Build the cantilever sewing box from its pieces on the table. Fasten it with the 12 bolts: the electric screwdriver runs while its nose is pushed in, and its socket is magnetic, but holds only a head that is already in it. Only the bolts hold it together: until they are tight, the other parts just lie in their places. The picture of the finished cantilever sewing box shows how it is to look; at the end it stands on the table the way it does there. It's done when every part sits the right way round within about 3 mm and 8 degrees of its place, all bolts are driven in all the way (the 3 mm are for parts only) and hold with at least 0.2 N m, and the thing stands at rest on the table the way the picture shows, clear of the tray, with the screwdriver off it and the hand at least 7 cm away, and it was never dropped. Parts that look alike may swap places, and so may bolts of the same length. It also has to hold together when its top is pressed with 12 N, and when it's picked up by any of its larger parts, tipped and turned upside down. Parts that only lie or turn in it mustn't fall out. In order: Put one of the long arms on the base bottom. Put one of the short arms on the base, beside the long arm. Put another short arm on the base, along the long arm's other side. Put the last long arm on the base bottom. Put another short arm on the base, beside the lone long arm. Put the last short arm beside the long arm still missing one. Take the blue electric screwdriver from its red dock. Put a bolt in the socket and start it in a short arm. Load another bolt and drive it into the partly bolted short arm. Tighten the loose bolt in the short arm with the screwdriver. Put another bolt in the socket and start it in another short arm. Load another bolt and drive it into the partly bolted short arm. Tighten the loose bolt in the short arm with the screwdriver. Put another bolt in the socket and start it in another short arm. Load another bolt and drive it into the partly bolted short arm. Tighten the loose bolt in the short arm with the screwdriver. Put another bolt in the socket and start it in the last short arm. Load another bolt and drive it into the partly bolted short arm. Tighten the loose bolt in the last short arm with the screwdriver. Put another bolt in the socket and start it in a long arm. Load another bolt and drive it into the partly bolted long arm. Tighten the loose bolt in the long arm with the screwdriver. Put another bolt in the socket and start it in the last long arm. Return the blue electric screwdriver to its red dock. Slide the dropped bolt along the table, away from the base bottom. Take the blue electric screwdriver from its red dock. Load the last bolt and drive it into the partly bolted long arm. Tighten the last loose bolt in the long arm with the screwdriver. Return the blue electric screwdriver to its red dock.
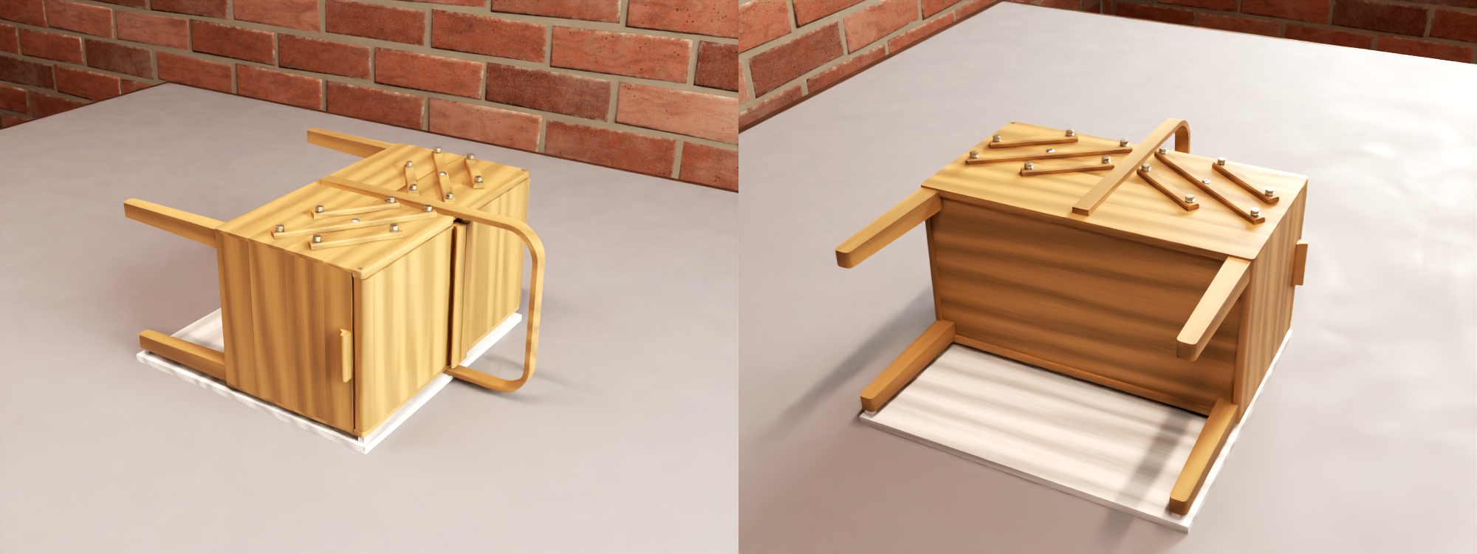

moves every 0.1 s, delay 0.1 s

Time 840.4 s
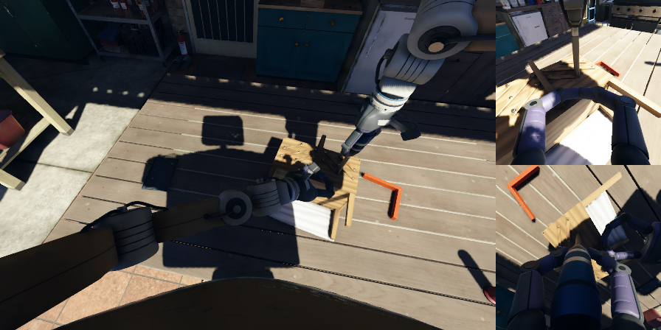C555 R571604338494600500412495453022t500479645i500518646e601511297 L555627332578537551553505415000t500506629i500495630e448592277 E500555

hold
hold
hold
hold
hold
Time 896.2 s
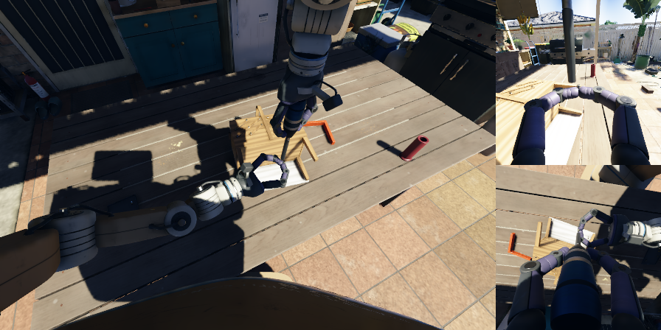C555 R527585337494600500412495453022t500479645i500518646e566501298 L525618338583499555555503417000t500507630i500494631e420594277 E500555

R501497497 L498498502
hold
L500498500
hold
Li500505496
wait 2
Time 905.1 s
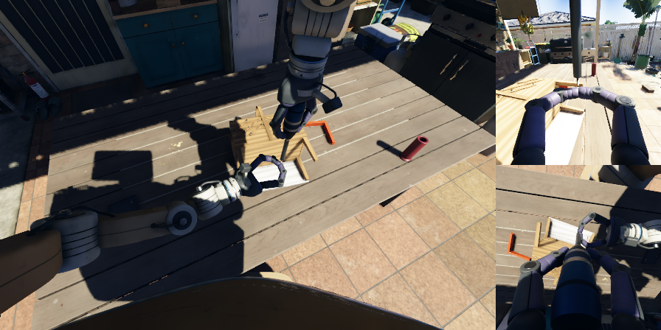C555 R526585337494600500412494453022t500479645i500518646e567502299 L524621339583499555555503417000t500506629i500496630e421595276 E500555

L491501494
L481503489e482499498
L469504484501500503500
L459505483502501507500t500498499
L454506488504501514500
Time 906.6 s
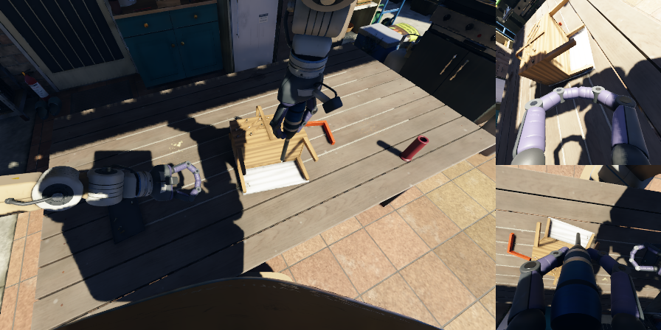C555 R527585337494600500412495453022t500479645i500518646e567502299 L464630333569558544509553416000t500506629i500495629e377562274 E500555

L451508502502514525500
L450507502501515524500
L451507502499516524500
L453507502498516524500e506481515
L453507502498517523500t500501500i500499500
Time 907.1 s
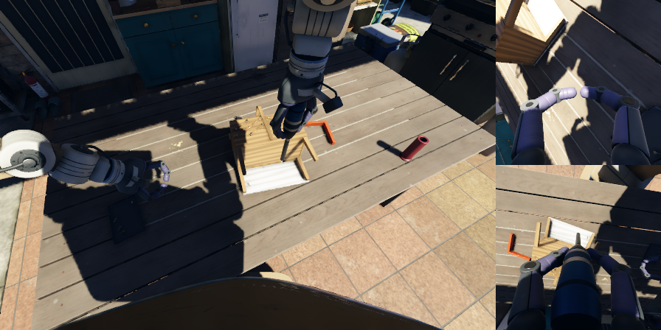C555 R527585337494600500412495453022t500479645i500518646e567502299 L436635333546584528460548422004t500511630i500490631e374548276 E500555

L454507502497518522500
L453508501495518522500i500499500
L453509501494518521500
L454513500494518520500t500501500i500499500
L458521500494517518500e523501523
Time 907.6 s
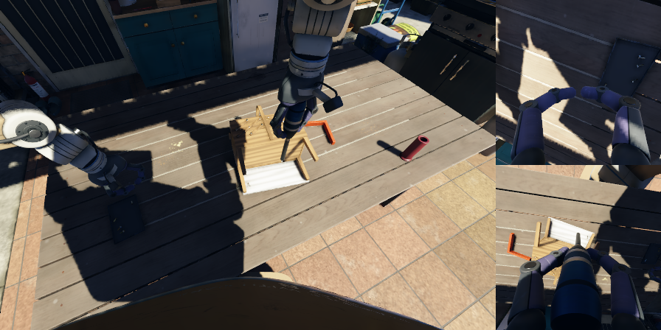C555 R527585337494600500412495453022t500479645i500518646e567502299 L412642333520597511425522438006t500512630i500489631e379544283 E500555

L464529500494514515500
L476535501496510510500
L487536500497506506500
L495529500499503504500
L500517500
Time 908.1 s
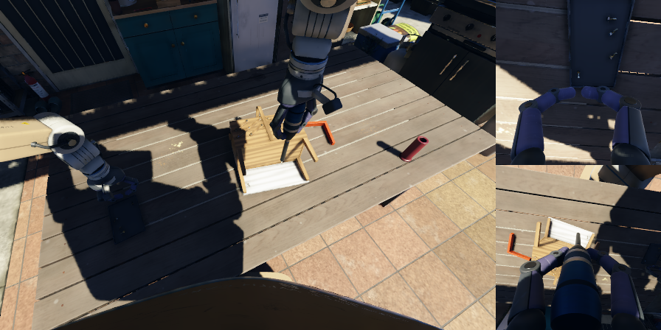C555 R527586337494600500412495453022t500479645i500518646e567502299 L401659333506600501414506450008t500512630i500488631e388551290 E500555

L501508499
hold
hold
hold
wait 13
L501498498500500499500t500501500i500499500
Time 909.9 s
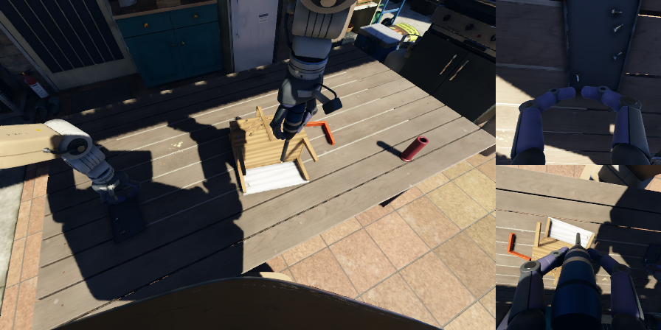C555 R527586337494600500412495453022t500479645i500518646e567502299 L401663333505600502413505450008t500512630i500488631e390554291 E500555

L502501497499499495500
L503505495498498492500
L504508494498497490500i500499500
L504508493497498489500t500501500
L503507494497498489500
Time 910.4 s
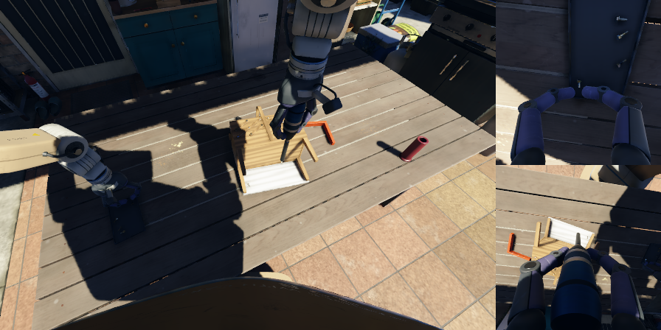C555 R527586337494600500412495453022t500479645i500518646e567502299 L402666332517599499416514447010t500513630i500487631e390557290 E500555

L503505495498498491500
L502503496499498495500
L502499498500499498500
hold
hold
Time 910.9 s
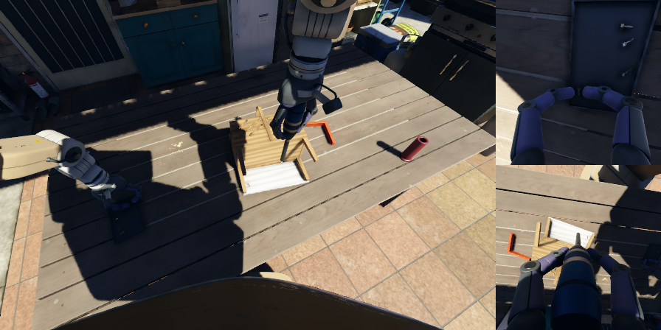C555 R527586337494600500412495453022t500479645i500518646e567502299 L403668331527596497419521445011t500514630i500487631e392561290 E500555

L501498498
L501499498
L501500498
L501501498
L501501498
L501501498
L500501498
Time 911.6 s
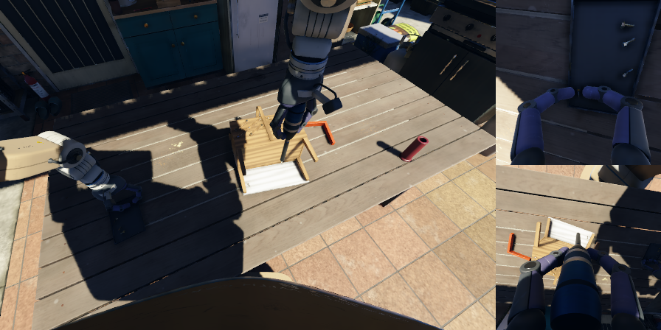C555 R527586337494600500412495453022t500479645i500518646e567502299 L403669331527596497419521445011t500514630i500487631e393562290 E500555

L501497498
hold
hold
hold
hold
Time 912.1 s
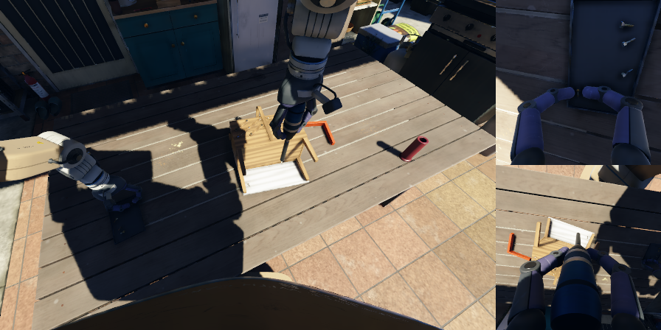C555 R527586337494600500412495453022t500479645i500518646e567502299 L403669330527596497419521445011t500514630i500487631e393562290 E500555

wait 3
Lt500495500i500505500
hold
Lt500495500i500505500
Lt500496500i500505500
Lt500501500i500501500
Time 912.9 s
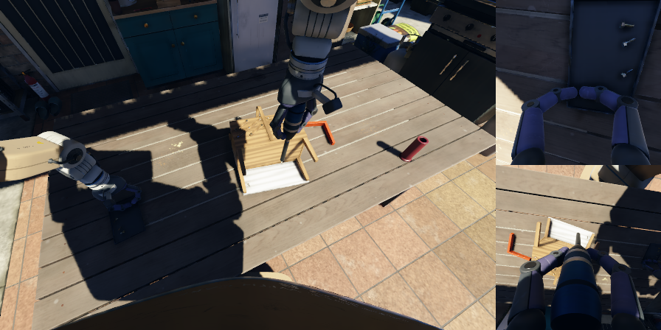C555 R527586337494600500412495453022t500479645i500518646e567502299 L403669331527596497419521445002t500509630i500491631e393562290 E500555

L501499498t500500498i500504497
L501499497t500498497i500506496
Li500505497
L499497496500500501500
L498497496499501502500
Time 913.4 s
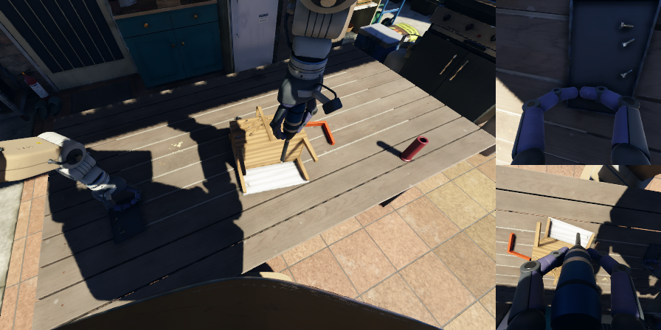C555 R527586337494600500412495453022t500479645i500518646e567502299 L402669330527596497419520445002t500510630i500492630e392562289 E500555

L497497495498501503500
L498498496497500505500
L498498496496500506500
L499498497496501505500
L500498497498501504500
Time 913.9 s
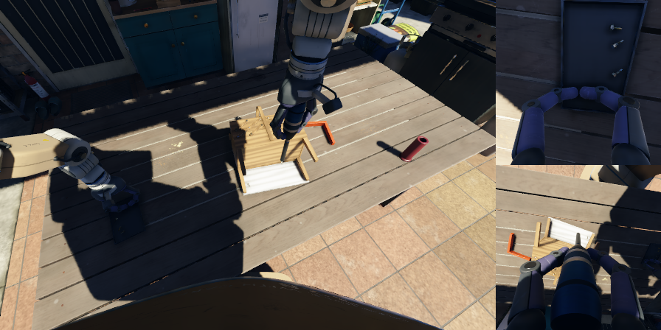C555 R527586337494600500412495453022t500479645i500518646e567502299 L400670329520598492417512445002t500510630i500492630e395562291 E500555

L500498497499500502500
hold
hold
hold
Lt500497499
Lt500499499i500502499
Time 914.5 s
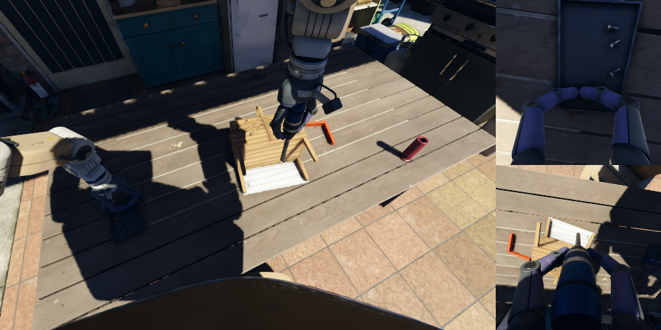C555 R527586337494600500412495453022t500479645i500518646e567502299 L400670328518598490417509445002t500510630i500492630e397562292 E500555

Lt500501500i500499500
Lt500503500i500497500
Lt500504500i500496500
Lt500503500i500495500
hold
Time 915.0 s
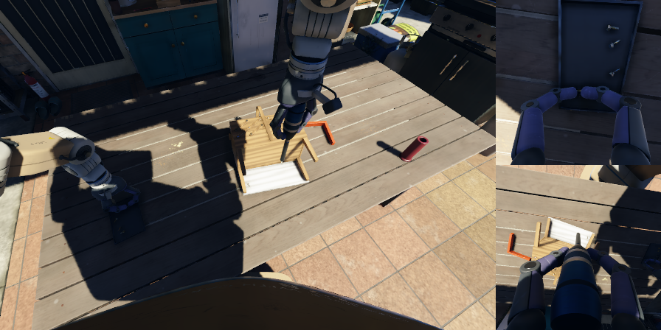C555 R527586337494600500412495453022t500479645i500518646e567502299 L400670328518598490417509445006t500513630i500490630e397562292 E500555

hold
hold
L500498500
L498498502t500499500i500501500
L499498502t500498500i500502499
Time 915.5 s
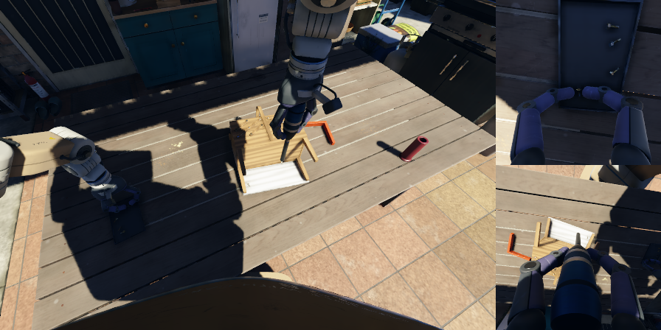C555 R527586337494600500412495453022t500479645i500518646e567502299 L399670329518598490417509445011t500514630i500487630e398563293 E500555

Lt500496499i500505498
L501498498
Lt500499501i500501501
Lt500497501i500503502
Lt500497501
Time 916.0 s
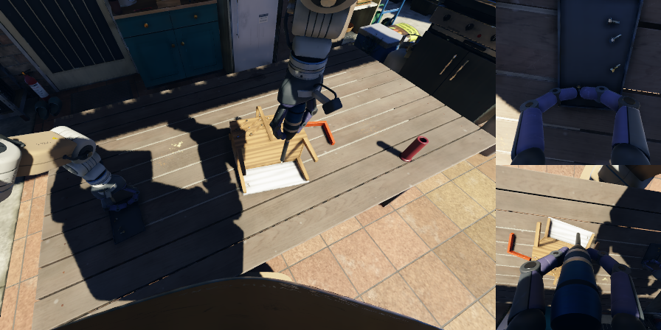C555 R527586337494600500412495453022t500479645i500518646e567502299 L399670330518598490417509445004t500511630i500490630e399564293 E500555

Lt500496500i500504500
Lt500498500i500502500
Lt500499499i500504498
Lt500497498i500506497
hold
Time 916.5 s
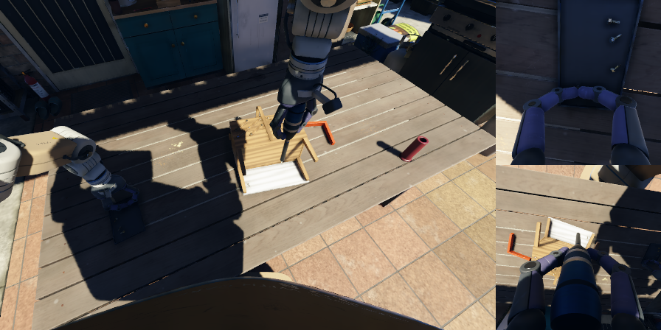C555 R527586337494600500412495453022t500479645i500518646e567502299 L399670330518598490417509445000t500507630i500494631e399564293 E500555

hold
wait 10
R506499500 L502494498
R513501504 L502489498500500501500
R524504508 L502480497502497503500
R533505512 L502470497504492506500
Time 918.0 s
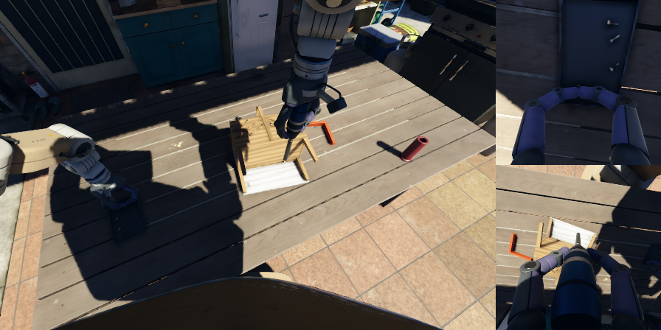C555 R532587339494600500412495453022t500479645i500518646e571503299 L399667330516598491418508444000t500507630i500494631e395560292 E500555

R537505513 L507463497507487507500
R537505513 L516461497509484506500
R537505513 L527466499508484501500
R538505514 L538475501506486495500e493491496
R538506514 L545484502504488491500
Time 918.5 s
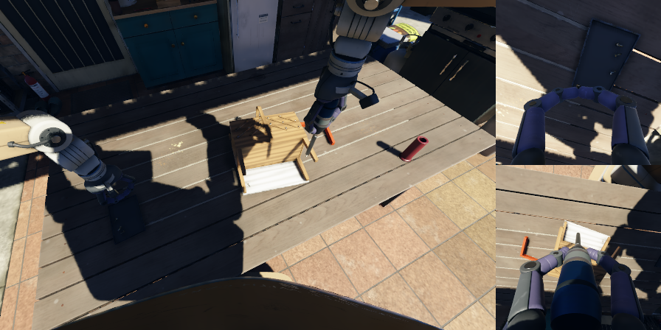C555 R549591346494600499412494453022t500479645i500518646e579505300 L406650331510599507433512427000t500507630i500494631e381550285 E500555

R535506514 L546488501503488490500
R529504511 L546489500503488489500
R522502506 L545488501503489488500
R513500502 L545487501503489488500
L546487501503489488500e505504504
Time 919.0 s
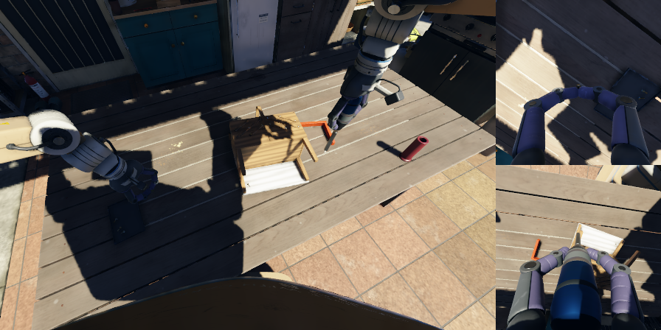C555 R564594352494600499412494453022t500479645i500518646e585508300 L431643333527595518455529415000t500507630i500494631e381551284 E500555

R501498498 L546487501502489488500
L545487502502489488500
L546488503502489488500
L544488503501489488500
L545488501500490487500
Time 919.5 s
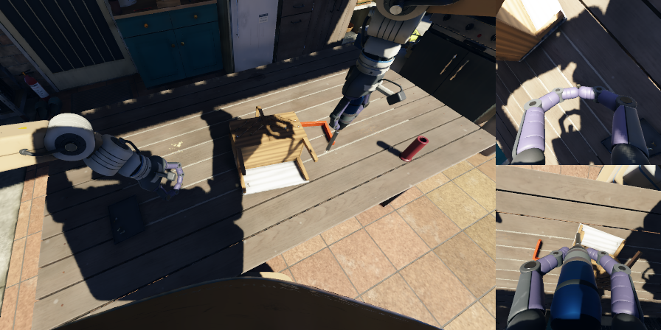C555 R564594353494600500412494453022t500479645i500518646e585508300 L452638334540588527478538410000t500507630i500494631e384554286 E500555

L545488500501490487500
L545488500501490487500e513511506
L546487501500490487500
L545487502499491487500
L545487502499491486500
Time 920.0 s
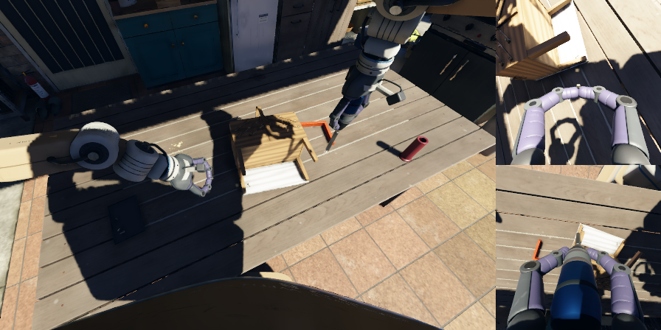C555 R564594353494600500412495453022t500479645i500518646e585508301 L475632336553577535504539408000t500507630i500494631e390560289 E500555

L545487502499491486500
L545488501499491486500e521516505
L544488501499492486500
L544488502499492486500
L545487502498492486500
